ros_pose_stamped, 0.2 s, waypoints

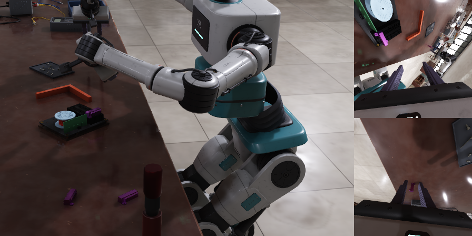R 437 -502 86, -8 -58 -81, 99 -12 -1, 38. L 444 66 177, -21 -85 -48, 50 -52 70, 68. Base. Camera 589 1675 758, -20 -88 -42, -98 21 4
right_pose: {position: {x: 0.4365, y: -0.5017, z: 0.0864}, orientation: {x: 0.711, y: 0.632, z: -0.235, w: 0.201}}
right_gripper: {position: 0.0378}
left_pose: {position: {x: 0.4445, y: 0.0658, z: 0.1771}, orientation: {x: 0.843, y: 0.174, z: -0.221, w: 0.459}}
left_gripper: {position: 0.0682}
base: {forward: 0.0000, left: 0.0000, turn_left: 0.000}

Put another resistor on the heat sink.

right_pose: {position: {x: 0.4366, y: -0.5502, z: 0.0719}, orientation: {x: 0.689, y: 0.604, z: -0.301, w: 0.265}}
left_pose: {position: {x: 0.4358, y: 0.0618, z: 0.1949}, orientation: {x: 0.795, y: 0.144, z: -0.248, w: 0.535}}
